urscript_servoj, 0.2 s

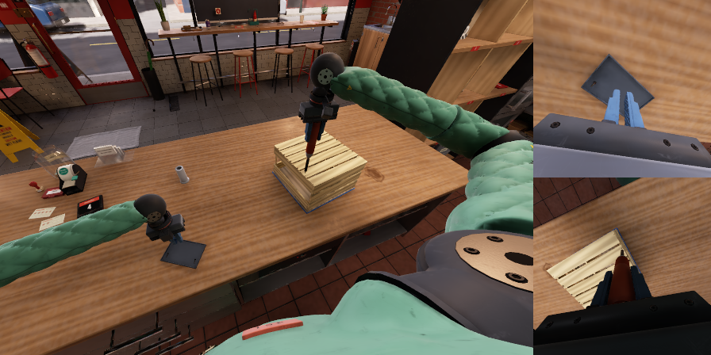R joints 56 69 -46 126 -92 106 -121, 601 -385 1138, -1 1 -100, 13 99 0, 30. L joints 60 51 -89 122 65 -79 -109, 568 165 829, -3 -6 -100, -3 -100 6, 10. Torso joints 763. Base. Head -21 46. Camera 137 -31 1522, 64 -25 -72, -36 -93 0
servoj([0.9789, 1.2045, -0.7992, 2.1932, -1.6124, 1.8559, -2.1046]) # right
rq_move(185) # right
servoj([1.0528, 0.8895, -1.5483, 2.1317, 1.1303, -1.3770, -1.9100]) # left
rq_move(232) # left
set_torso([0.763])
set_base([0.000, 0.000, 0.0000])
set_head([-0.3705, 0.8017])

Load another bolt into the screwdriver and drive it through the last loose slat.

servoj([0.9805, 1.2041, -0.7984, 2.1924, -1.6108, 1.8578, -2.1047]) # right
rq_move(205) # right
servoj([1.0760, 0.9372, -1.6164, 2.1474, 1.0870, -1.3489, -2.2434]) # left
set_base([0.000, 0.000, -0.0004])
